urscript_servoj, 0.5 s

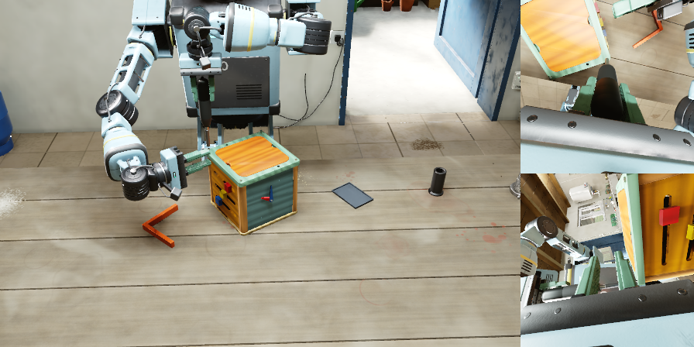R joints 81 19 -66 45 -29 99 -9, 512 -62 242, -52 85 1, -1 1 -100, 24. L joints 123 3 -82 90 104 -99 89, 402 -63 376, 1 0 -100, 0 -100 0, 34. Torso joints 465. Base. Camera 1756 80 1049, -82 1 -57, 2 100 -2
servoj([1.4134, 0.3252, -1.1521, 0.7847, -0.5093, 1.7236, -0.1566]) # right
rq_move(200) # right
servoj([2.1508, 0.0509, -1.4290, 1.5629, 1.8141, -1.7242, 1.5451]) # left
rq_move(175) # left
set_torso([0.465])
set_base([0.000, 0.000, 0.0000])

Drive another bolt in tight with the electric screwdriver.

servoj([2.1379, 0.0536, -1.4369, 1.5733, 1.8024, -1.7151, 1.5490]) # left
rq_move(199) # left
set_base([0.000, 0.000, -0.0001])
